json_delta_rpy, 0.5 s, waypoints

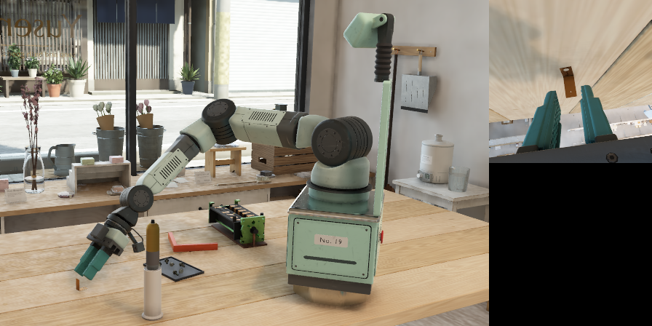R 587 189 43, 33 63 -70, -89 46 0, 26. Camera -153 1513 623, 25 -95 -20, -97 -26 3

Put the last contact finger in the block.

{"arm": {"position": {"x": 2.9, "y": 5.9, "z": -23.9}, "grip": 0.21}}
